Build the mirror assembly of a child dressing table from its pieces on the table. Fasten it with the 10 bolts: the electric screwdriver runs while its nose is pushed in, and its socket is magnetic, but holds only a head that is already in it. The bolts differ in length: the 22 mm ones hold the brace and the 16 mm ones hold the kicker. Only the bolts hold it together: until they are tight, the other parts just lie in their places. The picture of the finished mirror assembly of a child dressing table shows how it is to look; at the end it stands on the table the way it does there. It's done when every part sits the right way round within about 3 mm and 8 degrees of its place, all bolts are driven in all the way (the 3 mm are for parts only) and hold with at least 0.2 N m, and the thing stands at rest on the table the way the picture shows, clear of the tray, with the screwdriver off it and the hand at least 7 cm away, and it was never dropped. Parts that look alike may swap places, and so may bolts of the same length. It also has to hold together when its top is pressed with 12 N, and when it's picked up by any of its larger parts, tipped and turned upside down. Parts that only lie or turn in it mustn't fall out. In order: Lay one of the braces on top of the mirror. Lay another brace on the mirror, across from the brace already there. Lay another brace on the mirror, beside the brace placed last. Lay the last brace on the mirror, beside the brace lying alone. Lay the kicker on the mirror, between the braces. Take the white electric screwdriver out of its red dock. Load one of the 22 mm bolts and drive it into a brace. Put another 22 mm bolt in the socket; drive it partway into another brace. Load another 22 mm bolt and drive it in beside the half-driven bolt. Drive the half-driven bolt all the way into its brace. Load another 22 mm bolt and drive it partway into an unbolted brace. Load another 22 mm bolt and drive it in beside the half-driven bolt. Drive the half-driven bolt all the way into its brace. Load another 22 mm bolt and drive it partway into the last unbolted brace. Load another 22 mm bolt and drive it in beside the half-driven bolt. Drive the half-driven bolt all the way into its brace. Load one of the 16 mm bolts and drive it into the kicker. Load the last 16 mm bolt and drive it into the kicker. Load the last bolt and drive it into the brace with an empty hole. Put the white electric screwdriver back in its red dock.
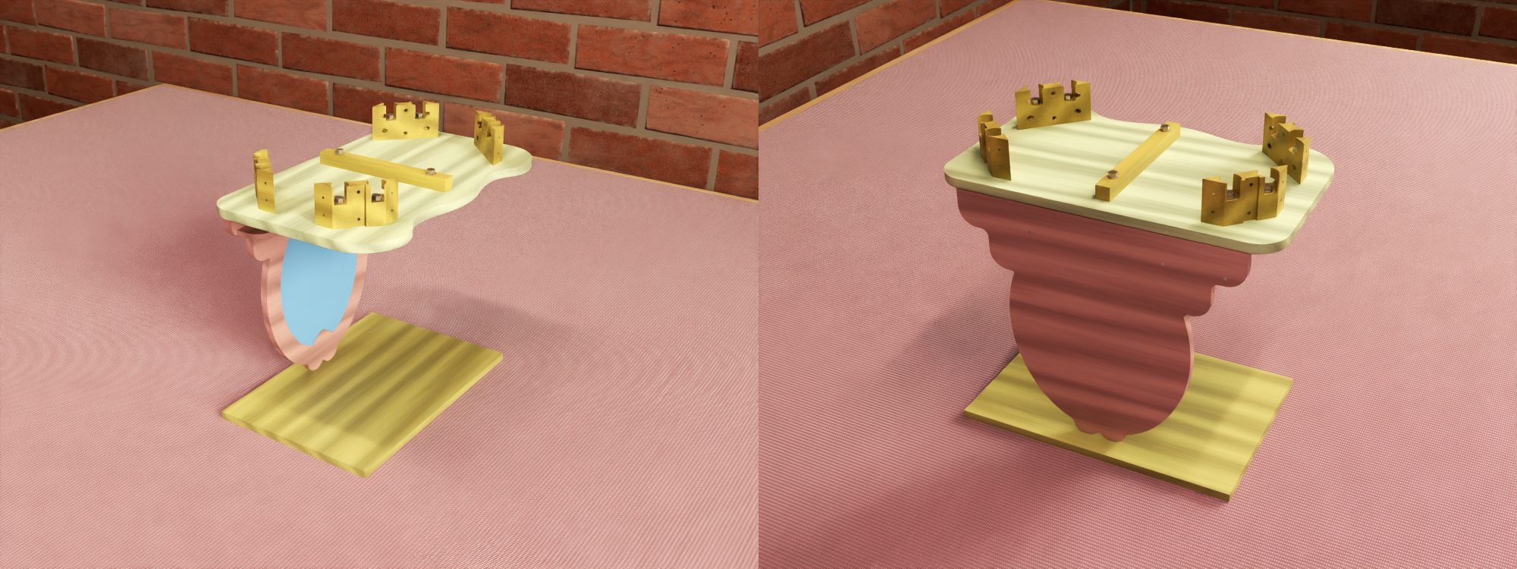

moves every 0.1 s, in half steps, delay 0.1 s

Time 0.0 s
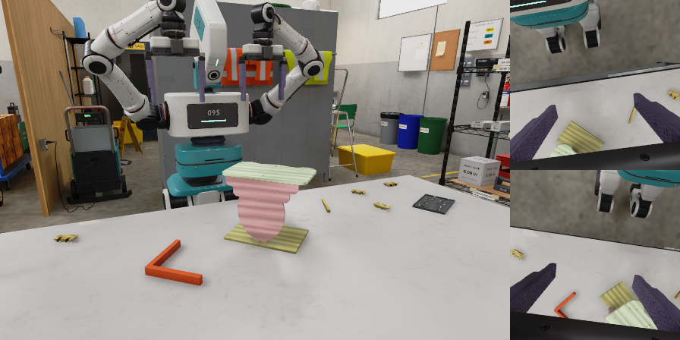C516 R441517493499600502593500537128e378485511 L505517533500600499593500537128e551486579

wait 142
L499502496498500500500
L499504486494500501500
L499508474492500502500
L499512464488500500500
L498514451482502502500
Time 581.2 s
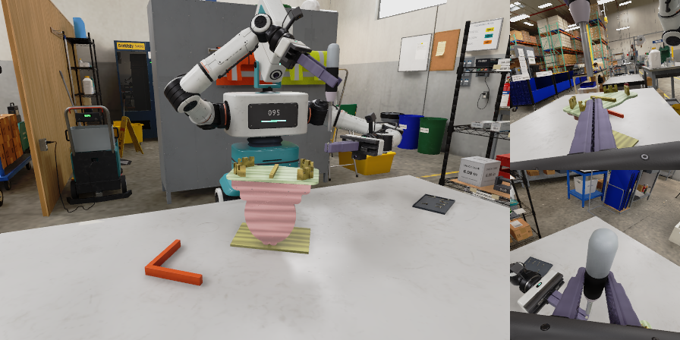C516 R552503472575555462454502411032e444512497 L549548475420495440440502580001e637557581

hold
hold
hold
hold
hold
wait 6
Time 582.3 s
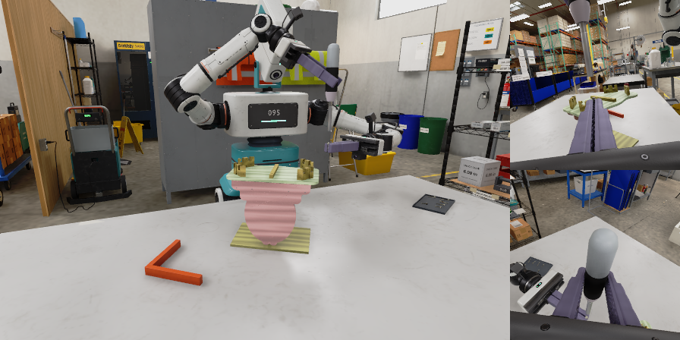C516 R552503472575555462454502411032e444512497 L549548475420495440440502580002e637557581

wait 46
R498504500
R498518500
R500530500
R500532500
R500526502
R500518502
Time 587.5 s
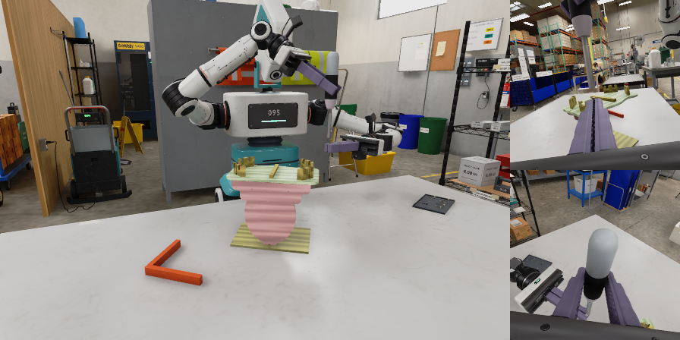C516 R552509472575554462454502411032e442516496 L549548475420495440440502580002e637557581

R500510500
R500506500
R500504500
L500498500
hold
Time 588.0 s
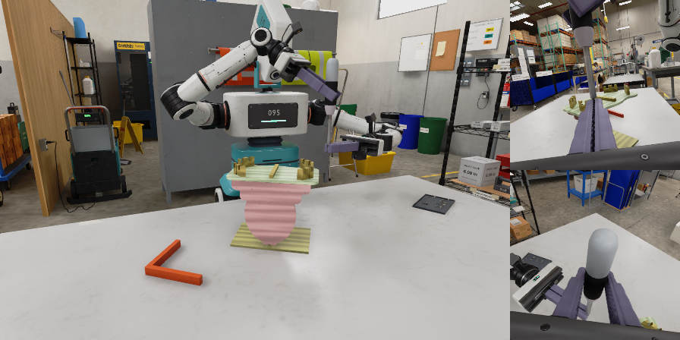C516 R552512472575554462454502411032e441517496 L549548475420495440440502580002e637557581

R500500502
R498500502
hold
R496500501
R498502498
R500502498
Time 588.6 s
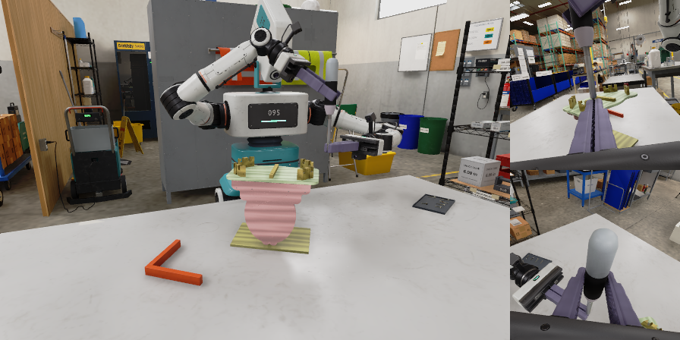C516 R552512472575554462454502411032e441518496 L549548475420496440440502580002e637556581

R502502500
R500506502
R500512502
R500516500
R500514500
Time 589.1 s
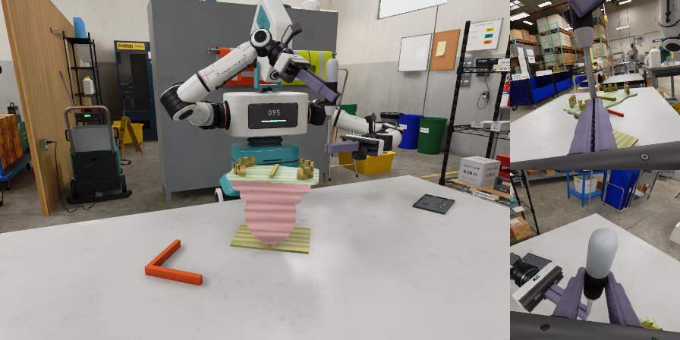C516 R552513472575554462454502411032e440518496 L549548475420496440440502580002e637556581

hold
hold
hold
hold
hold
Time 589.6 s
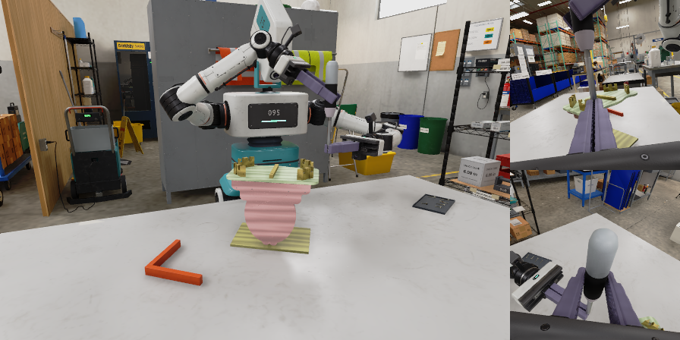C516 R552514472575554462454502411032e440519496 L549548475420496440440502580002e637556581

hold
R500502500
R500494500
R500492500
R500496500
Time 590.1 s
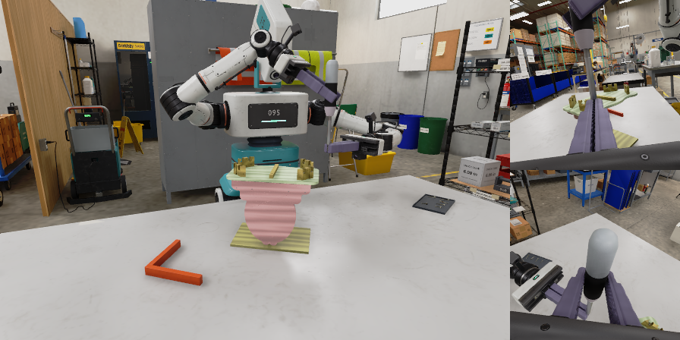C516 R552513472575554462454502411032e441518496 L549548475420496440440502580002e637556581

hold
hold
hold
hold
hold
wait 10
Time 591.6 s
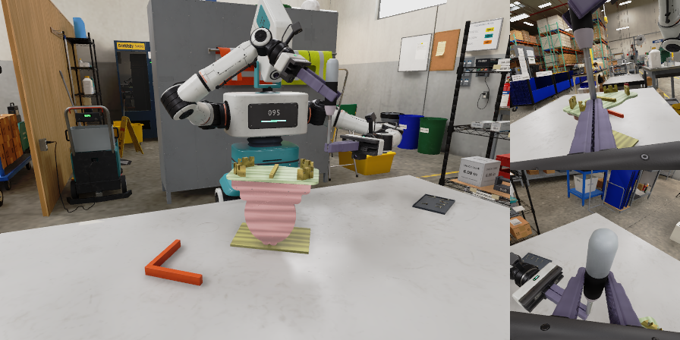C516 R552512472575554462454502411032e441518496 L549548475420495440440502580001e637556581

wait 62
L500500500500500500515
L500500500500500500510
hold
hold
hold
hold
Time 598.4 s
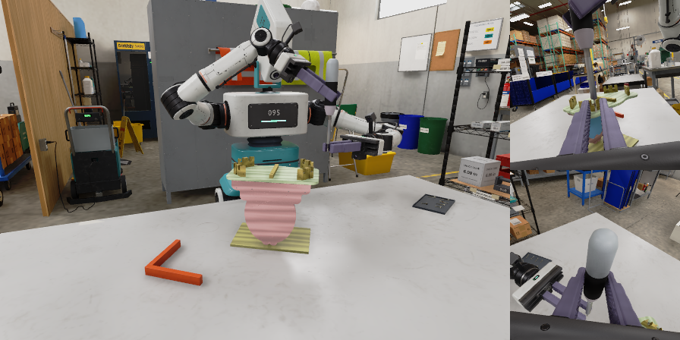C516 R552512472575555462454502411032e441518496 L549548475420495440440502580011e637556581

L500500502
hold
R498498500 L503500504
R496496499 L505500505
R493496497 L507500507500500500496
R491494496 L512500508
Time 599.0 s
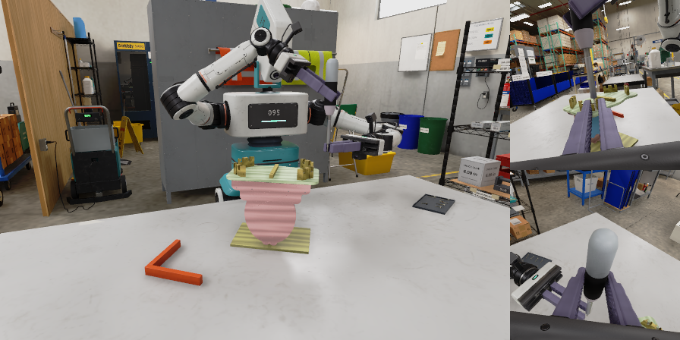C516 R552512472575555462454502411032e441518496 L550548476420495440440502580011e637556582

R482490493 L510498508
R464484491 L504498507502502498500
R445480489 L490498500503504493500
R426478486500502500500 L462496483505506487500
R415480482500506500500 L436494468511508482500
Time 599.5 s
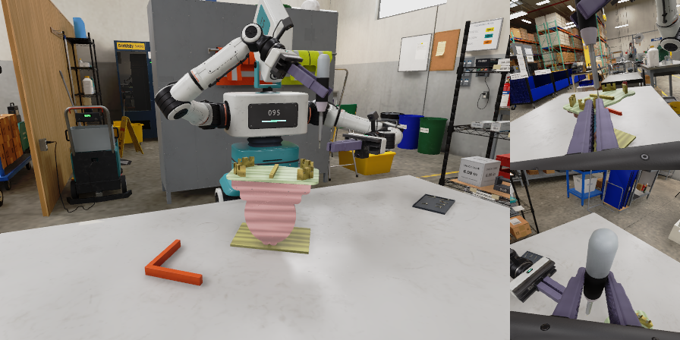C516 R544509470575554462454502411032e435518497 L551548477419498441441502581004e638554583

R407486482500510500500 L420492459512510479500
R405494482500512500500 L414492456512510477500
R406500480500514500500 L412492456514510477500e450408412
R404500478500516500500 L414490458514510477500
R402502481500518500500 L414492458512510477500
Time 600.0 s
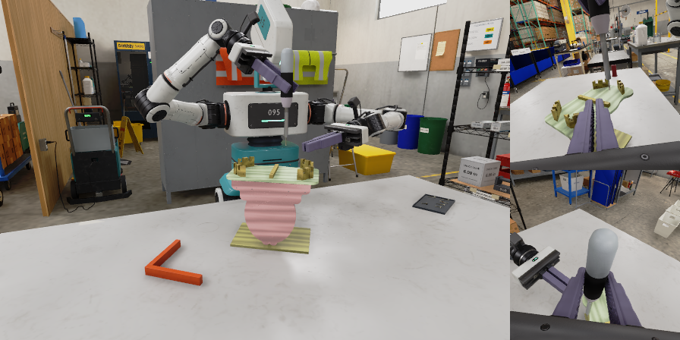C516 R519506464571554455446502416032e417520502 L530545466415519450450503587004e629535560

R407506482502516502500 L412496456512510477500
R415504484502514502500 L412492456512510477500
R428510488500514500500 L418492459512510477500
R451520491 L427500462510508480500e389462453
R475524495500504500500 L441512469509506484500
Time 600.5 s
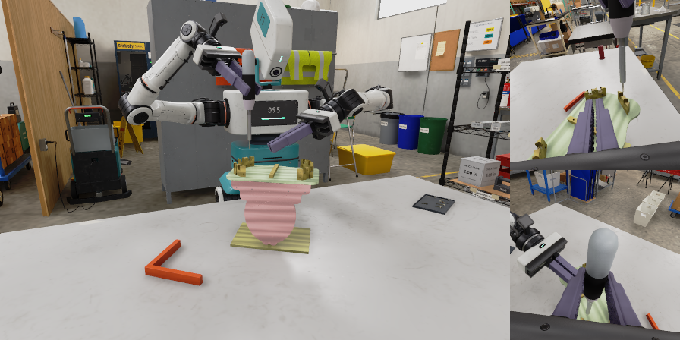C516 R495508460564555445434503425032e401524511 L506543454417543463460502592004e604518540

R491522498 L464528483504502491500
R500514500 L484540493501500496500
R502510502 L496548499
L500542500
L500530502
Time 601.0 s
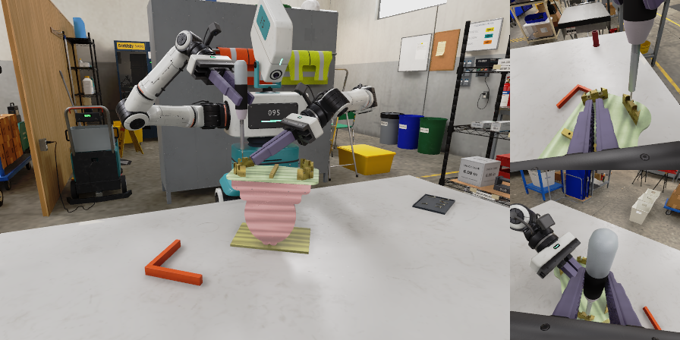C516 R492514459563555444432503426032e398528513 L497552449420551468464501593004e590519534

L500518502
L500512500
R500498500 L500512500
hold
hold
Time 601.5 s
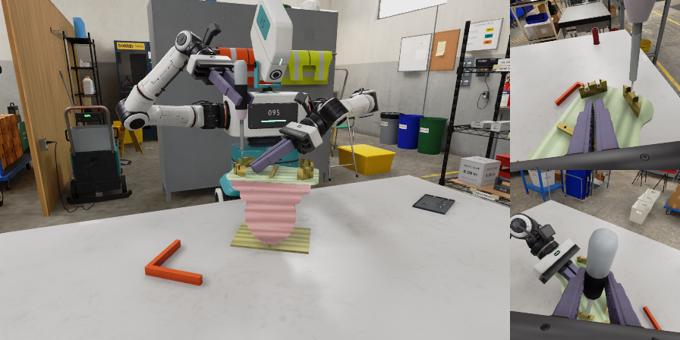C516 R492514459563555444432503426032e398528513 L497556449420550467463501593004e591521534

hold
hold
hold
hold
hold
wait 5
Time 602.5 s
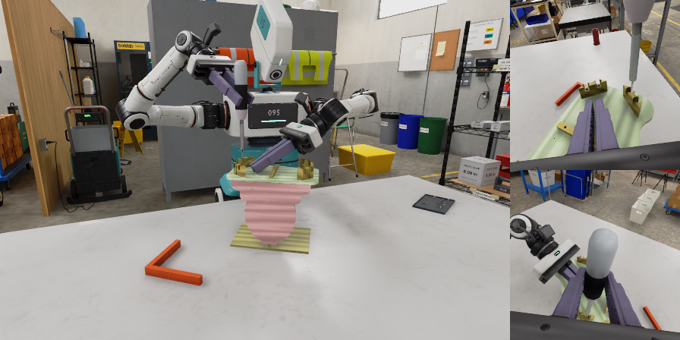C516 R492514459563555444432503426032e398528513 L497556449420550467463502593004e592522534

hold
hold
hold
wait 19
R497502496
R495504495
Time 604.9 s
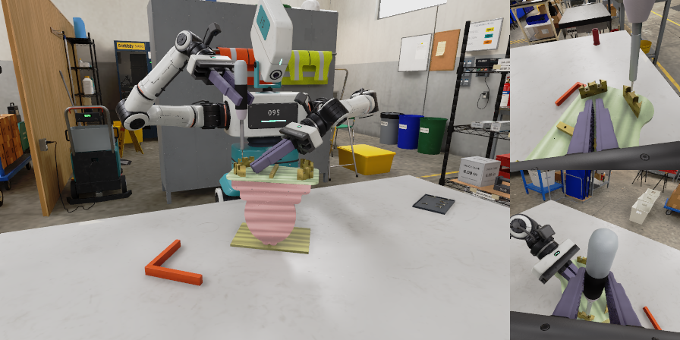C516 R492514459563555444432503426032e398528513 L497556449420550467463501593004e592522534

R497508495
R499510496
R500512498
R500508500
R500504500
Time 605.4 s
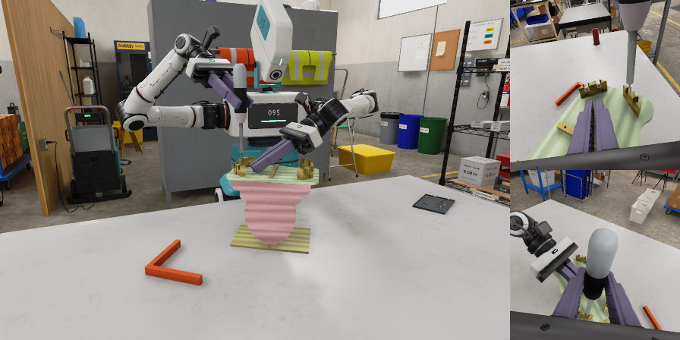C516 R491516458563555444432503426032e397529514 L497556449420550467463501593004e592522534

R498504500
R498504500
R500502500
hold
R500500500
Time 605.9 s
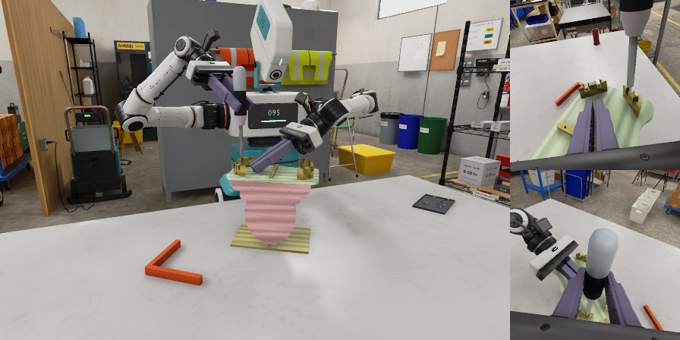C516 R491517458563555444432503426032e397530515 L497556449420550467463501593004e592522534

hold
hold
hold
hold
hold
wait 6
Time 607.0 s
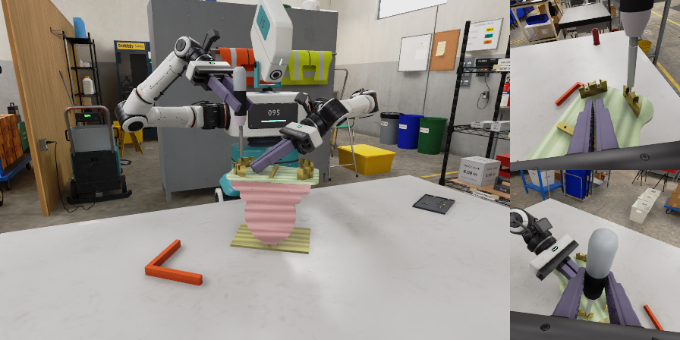C516 R491518458563555444432503426032e397530515 L497556449420550467463501593004e592522534

hold
hold
hold
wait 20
R500504500
R500510502
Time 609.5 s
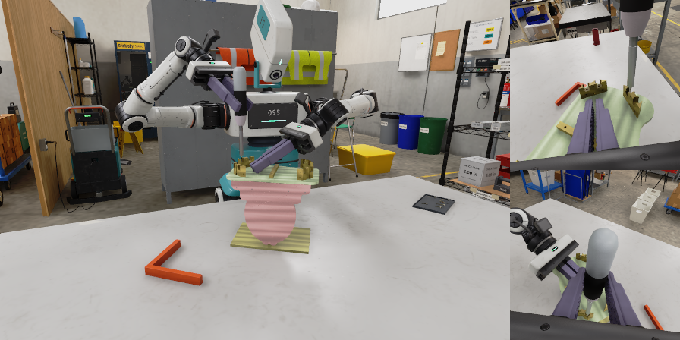C516 R491518458563555444432503426032e397530515 L497556449420550467463501593004e592522534

R500512502
R498510500
R498508498e493498507
R500506500
R502502500
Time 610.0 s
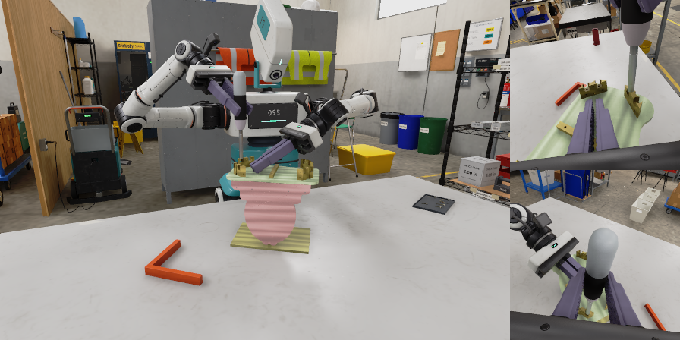C516 R491521459563555444432503426032e395531516 L497556449420550467463502593004e592522534

R501502496
R502500498
R500500500
hold
R498500500
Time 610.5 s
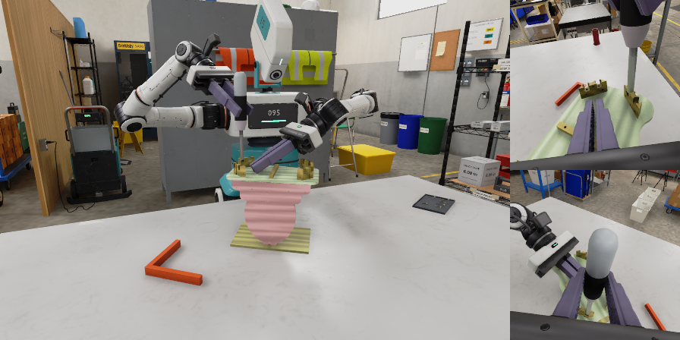C516 R491521459563555444432502426032e395531516 L497556449420550467463501593004e592522534

R498500498
hold
R499500496
R500500498
hold
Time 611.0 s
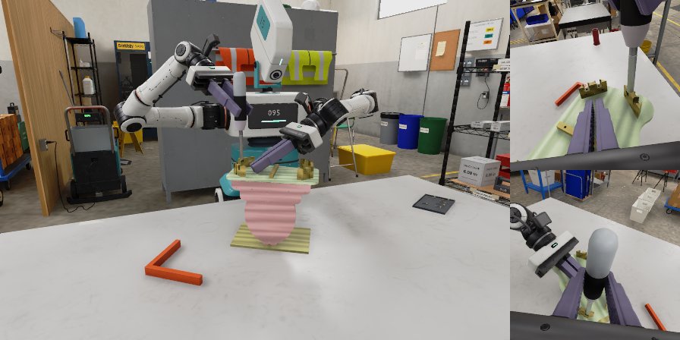C516 R491521458563554444432503426032e395531517 L497556449420550467463502593004e592522534

R500500500
hold
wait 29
R500498498
R500494498
hold
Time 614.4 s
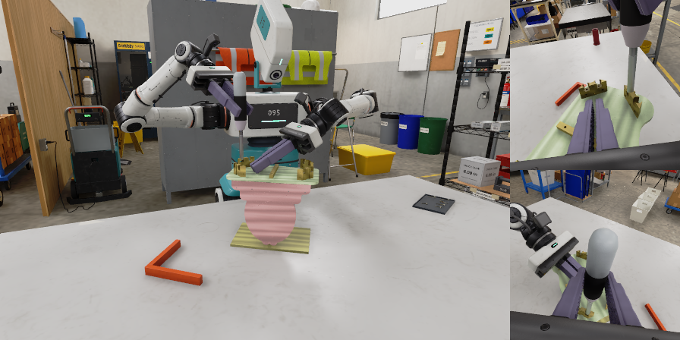C516 R491521458563555444432503426032e395531516 L497556449420550467463502593004e592522534

R502496500
R502500500
R502502500
R500504500
R500504500
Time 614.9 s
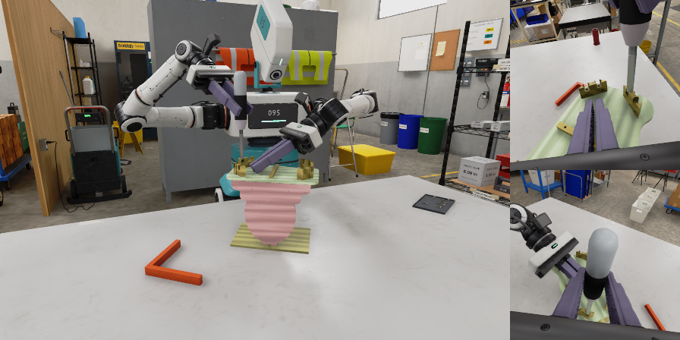C516 R492520458563555444432503426032e395530516 L497556449420550467463501593004e592522534

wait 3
R500502500
hold
R498502498
hold
R497502496
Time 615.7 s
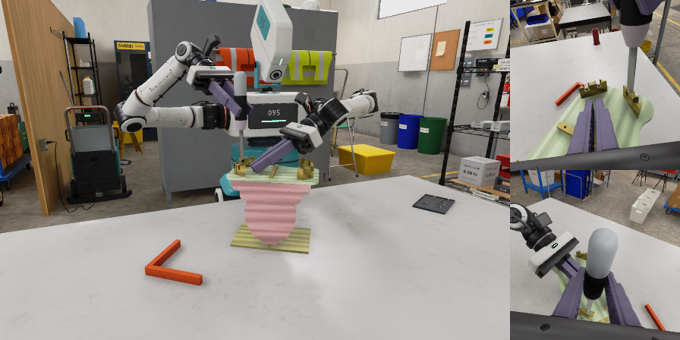C516 R491520459563554444432502426032e395531516 L497556450420550467463502593004e592522534

hold
R500502500
hold
hold
hold
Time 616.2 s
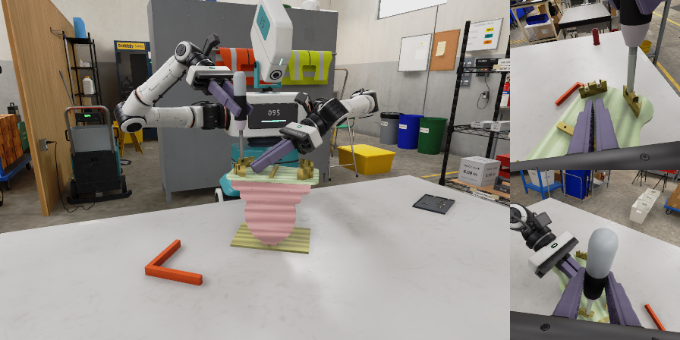C516 R491520459563554444432502426032e395531517 L497556450420550467463502593004e592522534

hold
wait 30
R502498498
R502496498
R502492498
R500492500
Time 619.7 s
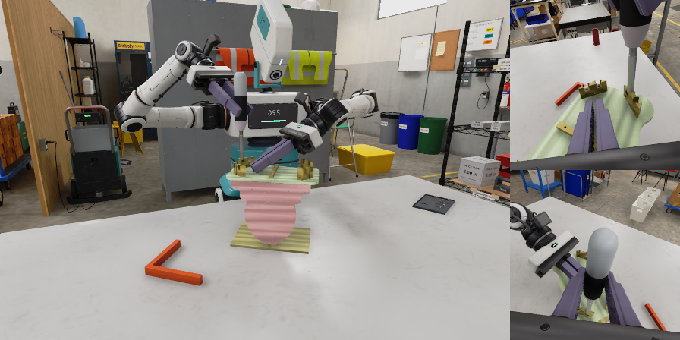C516 R491521458562555445432503426032e396531516 L497556449420550467463501593004e592522534

hold
R500500500
R500504500
R500504500
R500502498
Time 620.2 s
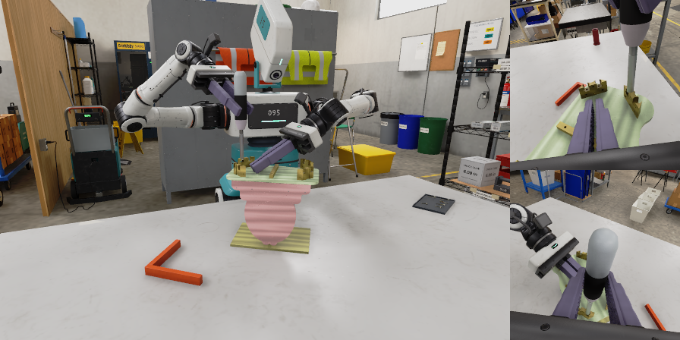C516 R492520459563555444432503426032e395531516 L497556449420550467463501593004e592522534

hold
R500500500
R500502502
R498500502
hold
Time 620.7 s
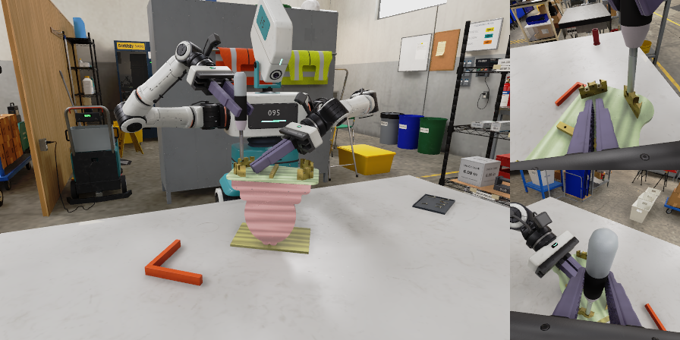C516 R492521459563555444432502426032e395531516 L497556449420550467463502593004e592522534

hold
R499502496
hold
R500500500
R502500500
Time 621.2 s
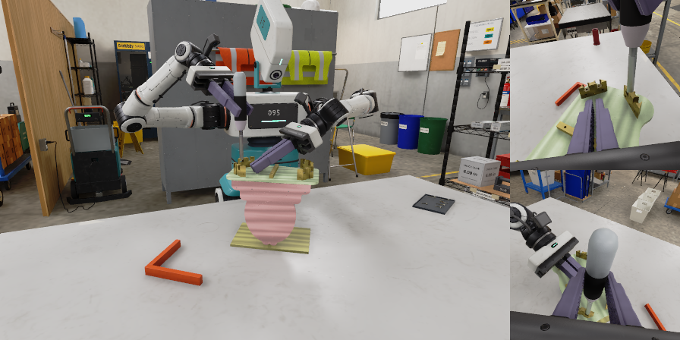C516 R491521459563555444432503426032e395531516 L497556450420550467463502593004e592522534

hold
hold
hold
hold
hold
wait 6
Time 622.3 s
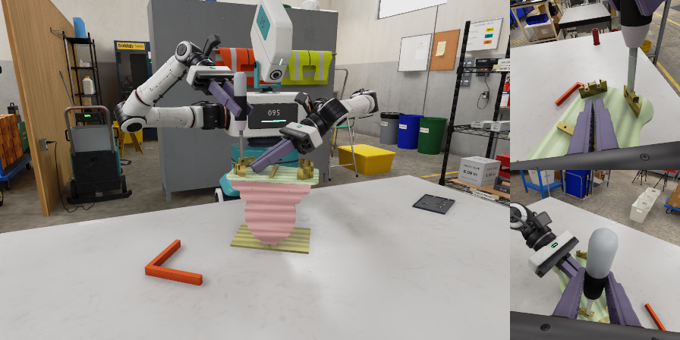C516 R491521459563555444432502426032e395531516 L497556449420550467463502593004e592522534

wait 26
R500502500
R500506500
R500512498
R500516498
R500516498
R502514498
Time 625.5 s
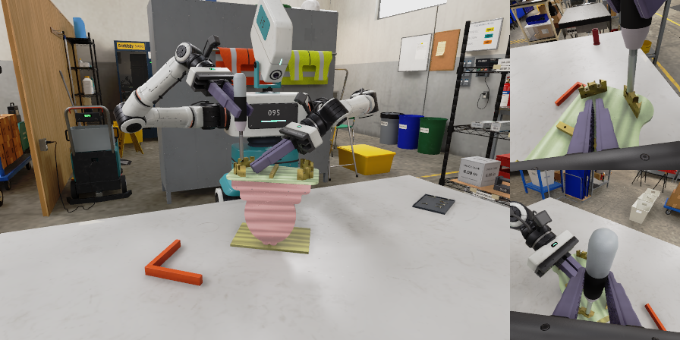C516 R491521459563554444432502426032e395531517 L497556450420550467463502593004e591522534

hold
R502514498
R502514498
hold
hold
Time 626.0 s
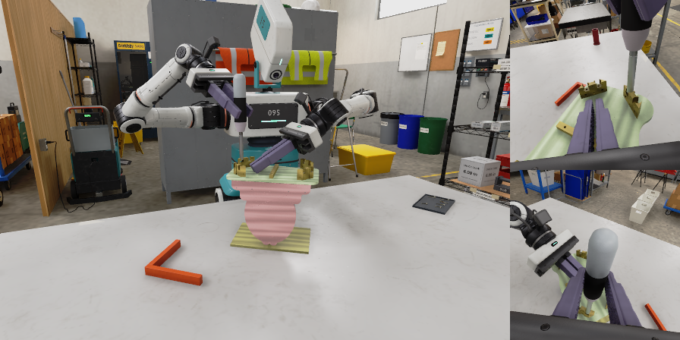C516 R491522459563554444432502426032e394531517 L497556450420550467463502593004e591522534

hold
hold
Re508516490
hold
hold
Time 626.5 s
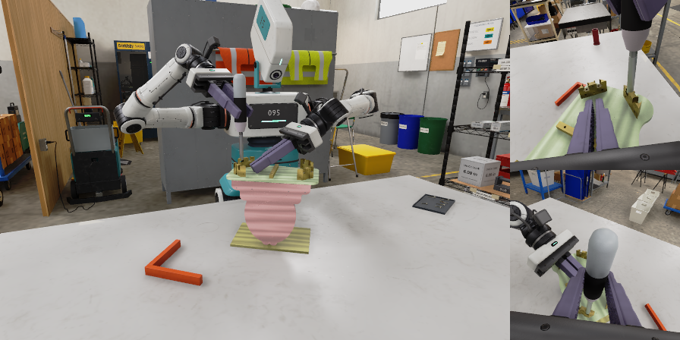C516 R491522459563554444432502426032e395533517 L497556450420550467463502593004e591522534

R504508497
hold
hold
hold
hold
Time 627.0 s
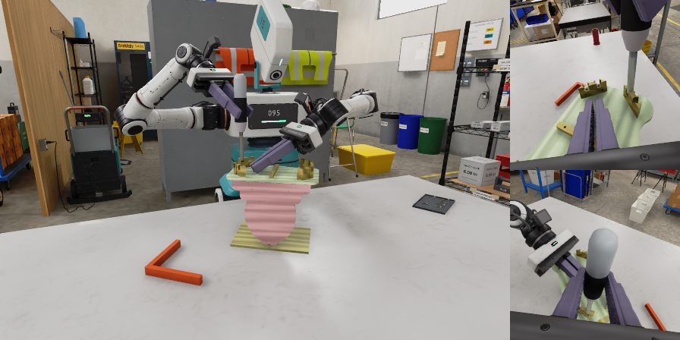C516 R491522459563554444432502426032e396533516 L497556450420550467463502593004e591522534

hold
hold
hold
R502508498
hold
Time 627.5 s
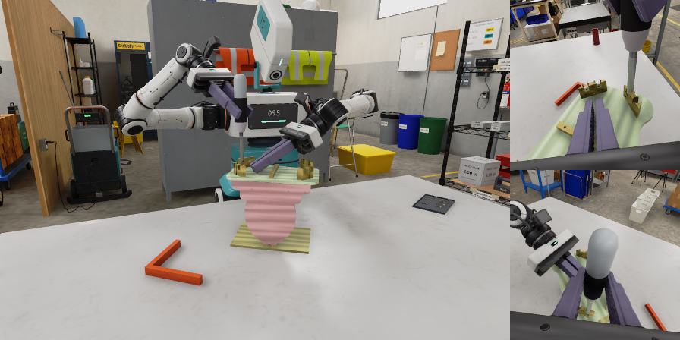C516 R491522459563554444432502426032e396533516 L497556450420550467463502593004e591522534

hold
hold
hold
hold
hold
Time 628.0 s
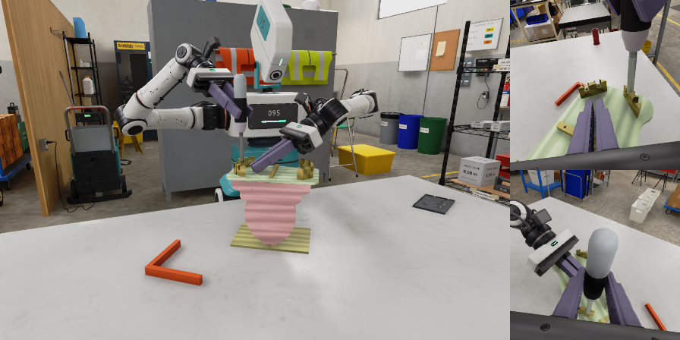C516 R491522459563554444432502426032e396533516 L497556450420550467463502593004e591522534

R502508498
hold
hold
hold
hold
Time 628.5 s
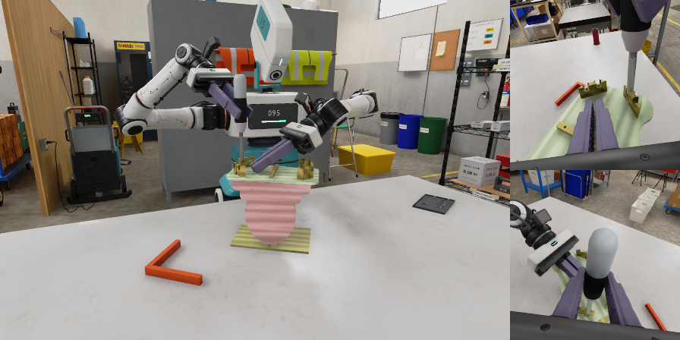C516 R491522459563554444432502426032e396533516 L497556450420550467463502593004e591522534

hold
hold
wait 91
R502506498
R502502498
R502498500
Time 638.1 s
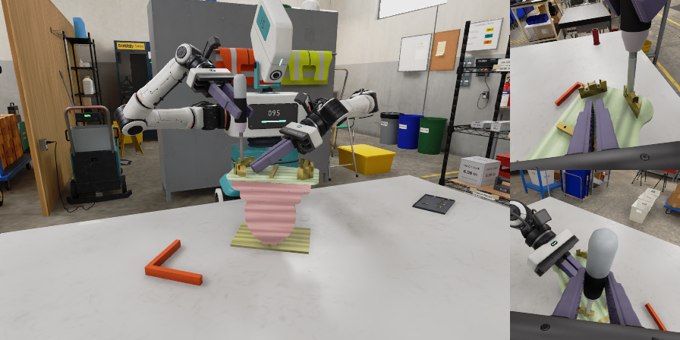C516 R491522459563554444432502426032e396533516 L497556450420550467463502593004e591522534

R502492500
R500484500
R500474500
R498468500 L500512502
R500458498 L500508502
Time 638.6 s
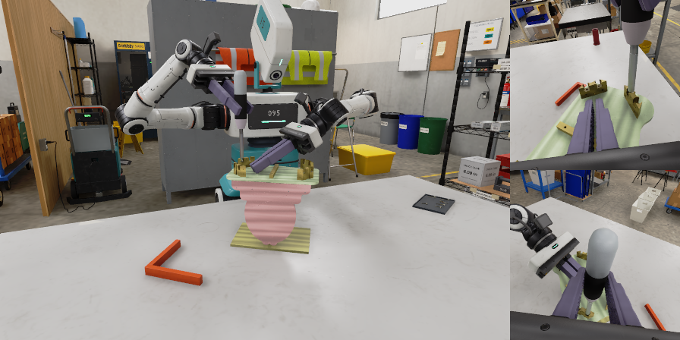C516 R492519459563555445432503426032e397532514 L497556449420550467463502593004e591522534

R500446498 L500500502
R500440498 L500482500502500498506
R500444500 L500458500
R500460502 L509446504500502498500
R500478502 L527452511499506496500
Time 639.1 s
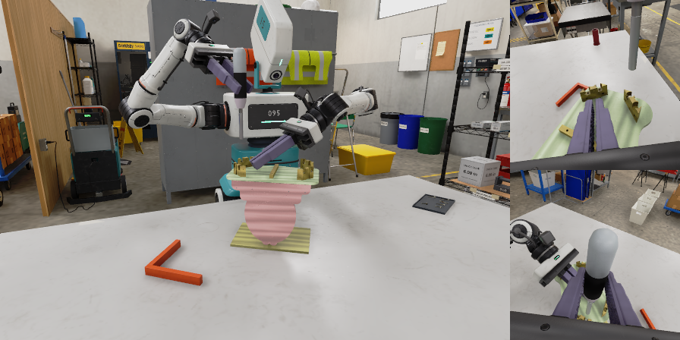C516 R491505458563555445433503426032e403525510 L497551449420551468463501593007e591519534

R500490500 L553466518498510492500
L575486528497514486500e539478521
L588498533495516485500
L595500534496518482500
L597502536496518482500
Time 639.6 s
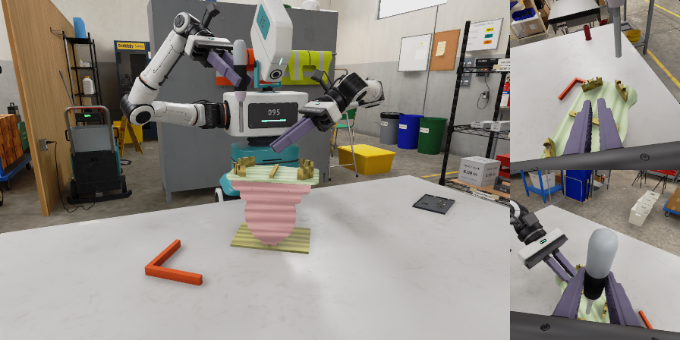C516 R491502459563555444433502426032e404523509 L513544455423558474473507596010e599513539

R500498500 L596502534496518482500
L597504536496518482500
L599504535496518482500e525488524
L601504535496520480500
L600500533498518480500
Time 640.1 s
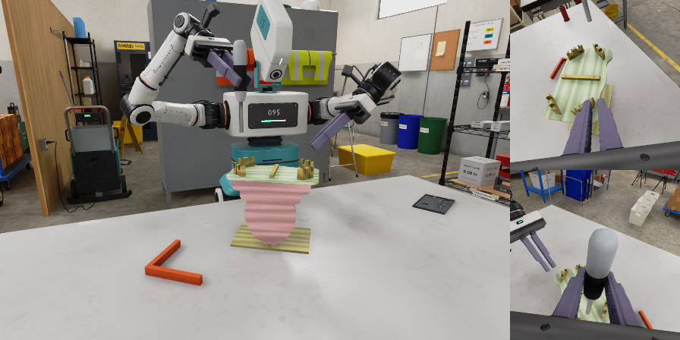C516 R492502458563555445433503426032e405524509 L540545465430569484491514599010e609511546

L598502531498518482500
L598506533496518482500
L598506533496518482500
L597504536496518480500e516486517
L595506534496518480500
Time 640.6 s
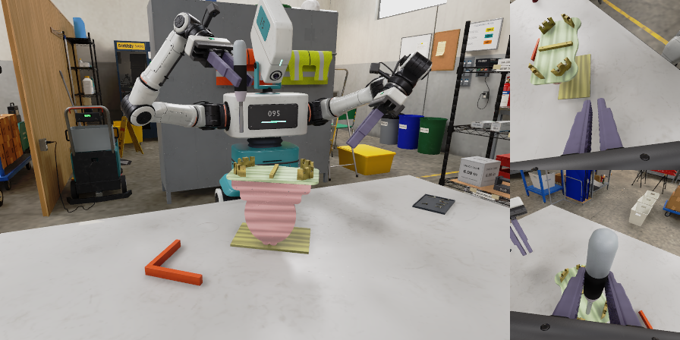C516 R492502458563555444433503426032e405524509 L567545474440580492510517598010e615510551

L593508535496518482500
L592520531498518482500
L591532529498518482500
L589544529496518482500
L590550531496516480500
